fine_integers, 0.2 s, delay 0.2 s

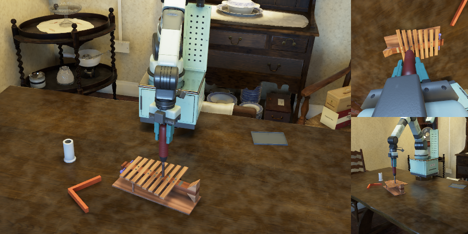R 462 69 241, 3 0 -100, -24 -97 0, 32. Camera 1684 339 1072, -84 -16 -51, -21 98 4
46173,6924,24060,31165,-3862,480,3220

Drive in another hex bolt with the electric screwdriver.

45616,6018,24080,31168,-3867,481,0
